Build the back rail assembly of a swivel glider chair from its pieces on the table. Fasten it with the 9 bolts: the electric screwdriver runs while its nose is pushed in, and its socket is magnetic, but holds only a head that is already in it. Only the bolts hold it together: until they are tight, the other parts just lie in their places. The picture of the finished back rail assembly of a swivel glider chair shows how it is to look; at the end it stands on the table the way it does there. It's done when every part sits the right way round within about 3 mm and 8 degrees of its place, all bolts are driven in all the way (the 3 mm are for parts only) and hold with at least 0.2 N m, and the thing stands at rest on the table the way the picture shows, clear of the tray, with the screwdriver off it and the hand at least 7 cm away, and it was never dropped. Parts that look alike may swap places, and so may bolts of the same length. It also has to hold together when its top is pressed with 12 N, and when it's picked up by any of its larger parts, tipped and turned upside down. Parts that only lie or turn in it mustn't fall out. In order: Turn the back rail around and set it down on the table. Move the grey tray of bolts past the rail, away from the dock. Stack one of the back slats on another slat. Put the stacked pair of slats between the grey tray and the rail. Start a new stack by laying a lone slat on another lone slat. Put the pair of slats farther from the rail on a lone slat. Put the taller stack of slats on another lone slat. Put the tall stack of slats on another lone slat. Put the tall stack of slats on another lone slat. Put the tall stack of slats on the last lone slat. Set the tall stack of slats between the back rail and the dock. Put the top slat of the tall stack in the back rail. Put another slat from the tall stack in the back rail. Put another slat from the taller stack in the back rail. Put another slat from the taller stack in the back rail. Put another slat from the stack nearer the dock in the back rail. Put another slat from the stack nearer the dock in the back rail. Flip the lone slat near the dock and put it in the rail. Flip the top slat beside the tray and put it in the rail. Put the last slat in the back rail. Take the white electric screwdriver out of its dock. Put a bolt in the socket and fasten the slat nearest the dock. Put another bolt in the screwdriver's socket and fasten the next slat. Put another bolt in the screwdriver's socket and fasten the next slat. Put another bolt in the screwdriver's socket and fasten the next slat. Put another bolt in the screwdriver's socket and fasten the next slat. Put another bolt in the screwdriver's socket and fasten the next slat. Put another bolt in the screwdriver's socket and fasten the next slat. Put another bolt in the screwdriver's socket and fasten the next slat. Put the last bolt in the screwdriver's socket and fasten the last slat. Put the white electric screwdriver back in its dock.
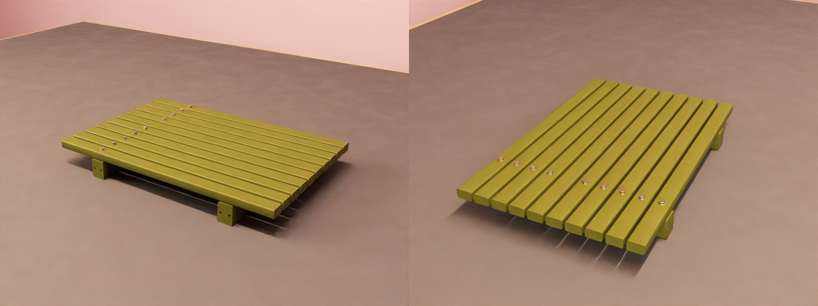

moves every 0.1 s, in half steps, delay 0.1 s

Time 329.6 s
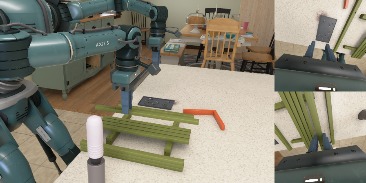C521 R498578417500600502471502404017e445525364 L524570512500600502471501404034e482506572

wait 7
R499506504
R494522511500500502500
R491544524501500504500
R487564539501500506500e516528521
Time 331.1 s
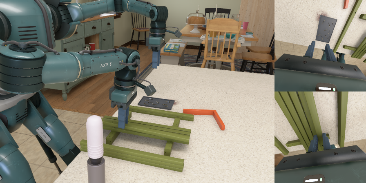C521 R495597426495600504471502404017e448533369 L524570512500600502471501404034e481507572

R498516502500500500500
R500510500
R500506498
R497502496
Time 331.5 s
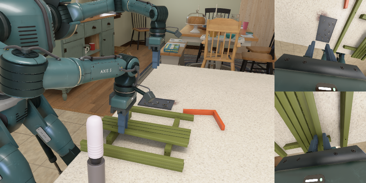C521 R495600426495600504471502404017e448536370 L524570512500600502471502404034e481507572

R497502495501500504500
R497502495
R497502495501500504500
R499502496
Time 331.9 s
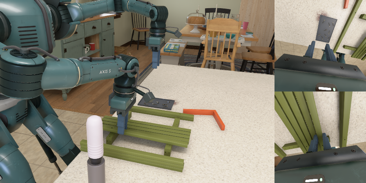C521 R494600425495600504471502404017e448536369 L524570512500600502471501404034e481507572

R500502500
R501502506
R502500508
R501500506
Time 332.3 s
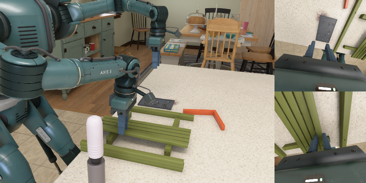C521 R495600425494600504470502404017e448536369 L524570512500600502471502404034e481507572

R500500500
R499500494
R499500494502498502500
R501500496500500502500
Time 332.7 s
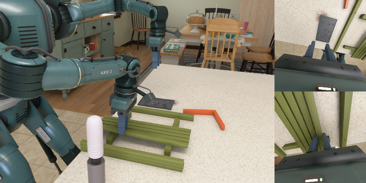C521 R495600425494600504471502404017e448536369 L524570512500600502471501404034e481507572

R502500500
R503500504
R503500505500500502500
hold
